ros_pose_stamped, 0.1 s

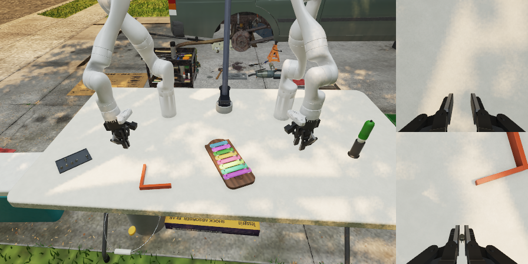R 442 -451 97, 2 15 -99, 99 -17 0, 8. L 420 320 110, 0 -1 -100, -91 -41 0, 30. Camera 1208 -29 790, -78 -9 -62, -9 100 -3
right_pose: {position: {x: 0.4417, y: -0.4508, z: 0.0966}, orientation: {x: -0.762, y: -0.643, z: -0.055, w: 0.049}}
right_gripper: {position: 0.0079}
left_pose: {position: {x: 0.4202, y: 0.3196, z: 0.1104}, orientation: {x: 0.838, y: -0.545, z: 0.002, w: 0.002}}
left_gripper: {position: 0.0299}

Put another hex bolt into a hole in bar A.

right_pose: {position: {x: 0.4359, y: -0.4007, z: 0.0963}, orientation: {x: -0.737, y: -0.661, z: -0.098, w: 0.095}}
right_gripper: {position: 0.0052}
left_pose: {position: {x: 0.4202, y: 0.3195, z: 0.1106}, orientation: {x: 0.838, y: -0.545, z: 0.002, w: 0.002}}
